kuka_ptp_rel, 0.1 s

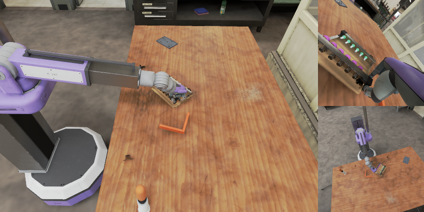R joints 2 83 194 27 -54 -55, 806 50 813, 6 -6 -100, 75 66 1, 5, tips 16 29 122, 16 67 123, 7 32 71, -7 29 65, -17 31 57. Torso joints 598. Base. Camera 723 -740 1655, -1 66 -75, 100 2 0

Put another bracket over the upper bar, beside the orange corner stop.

GRIP(13.5)
SET_index({index_x -0.1, index_y -1.4, index_z 0.0})
SET_middle({middle_x 0.0, middle_y 2.0, middle_z 5.3})
SET_ring({ring_x 0.0, ring_y 2.0, ring_z 6.2})
